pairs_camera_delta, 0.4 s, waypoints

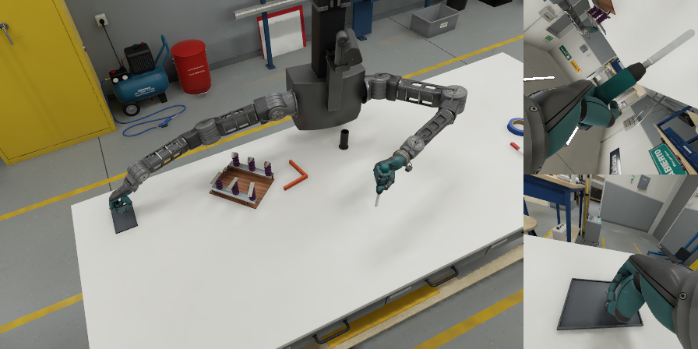R -615 170 1743, 3 88 47, -100 4 -1, 0, tips 18 38 106, 19 51 108, 7 44 67, -10 41 59. L 442 49 1419, -16 74 -65, 98 4 -20, 0, tips 36 -63 103, 20 -36 69, 5 -35 69, -9 -33 62. Base. Camera 1340, -8 -69 -71

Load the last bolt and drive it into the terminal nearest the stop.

R: position x=-9 y=-73 z=-76 thumb thumb_x=+0 thumb_y=+2 thumb_z=-2 index index_x=+0 index_y=-3 index_z=-2 middle middle_x=+0 middle_y=+0 middle_z=+0 ring ring_x=+0 ring_y=+0 ring_z=+0 | L: position x=-9 y=-73 z=-76 rotation rx=+0.3 ry=+0.0 rz=+0.1 thumb thumb_x=-1 thumb_y=-2 thumb_z=-1 index index_x=+0 index_y=-8 index_z=-13 middle middle_x=+0 middle_y=-11 middle_z=-9 ring ring_x=-1 ring_y=-8 ring_z=-9
